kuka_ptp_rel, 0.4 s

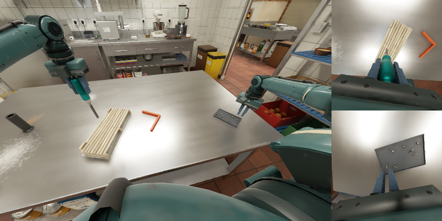R joints 81 79 -98 64 96 -75 51, 399 -628 59, 0 1 -100, 92 39 0, 11. L joints 99 17 -83 50 90 -103 18, 604 155 272, 1 0 -100, -27 -96 0, 35. Torso joints 344. Base. Head -21 42. Camera 108 -30 519, 69 -26 -67, -35 -93 0

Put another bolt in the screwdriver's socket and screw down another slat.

R: PTP_REL {A1 -1.81, A2 -1.05, A3 -0.29, A4 -1.63, A5 0.95, A6 2.09, A7 -0.77}
R: GRIP(15.4)
L: GRIP(0.0)
